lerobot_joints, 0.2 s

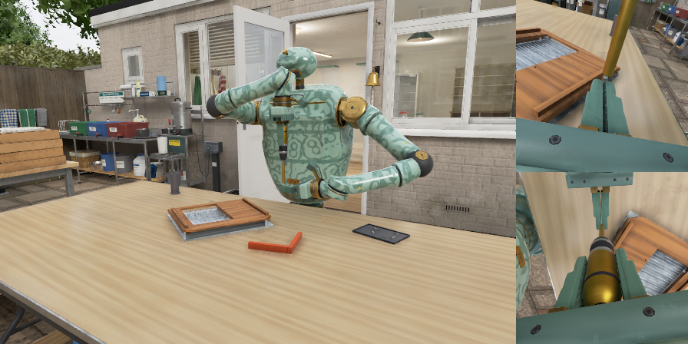R joints 106 -4 -73 94 -133 134 130, 378 83 1048, 0 0 -100, 98 18 0, 31. L joints 34 57 -55 115 152 -46 97, 378 86 875, 0 -99 -14, -100 0 0, 2. Torso joints 259. Base. Camera 1456 730 1182, -80 -56 -19, -57 82 -2
{"right_j1.pos": 106.3, "right_j2.pos": -3.6, "right_j3.pos": -73.2, "right_j4.pos": 94.4, "right_j5.pos": -133.2, "right_j6.pos": 134.4, "right_j7.pos": 129.5, "right_grip.pos": 28, "left_j1.pos": 34.5, "left_j2.pos": 57.3, "left_j3.pos": -55.2, "left_j4.pos": 114.5, "left_j5.pos": 151.8, "left_j6.pos": -46.3, "left_j7.pos": 97.1, "left_grip.pos": 2, "t1.pos": 258.9, "forward.pos": 0.0, "left.pos": 0.0, "turn_left.pos": 0.0}

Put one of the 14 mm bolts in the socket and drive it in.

{"right_j1.pos": 106.5, "right_j2.pos": -3.7, "right_j3.pos": -73.2, "right_j4.pos": 94.3, "right_j5.pos": -133.2, "right_j6.pos": 134.6, "right_j7.pos": 129.5, "right_grip.pos": 16, "left_j1.pos": 34.5, "left_j2.pos": 57.3, "left_j3.pos": -55.3, "left_j4.pos": 114.6, "left_j5.pos": 151.7, "left_j6.pos": -46.2, "left_j7.pos": 97.2, "left_grip.pos": 0, "t1.pos": 259.0, "forward.pos": 0.0, "left.pos": -0.2, "turn_left.pos": 0.0}
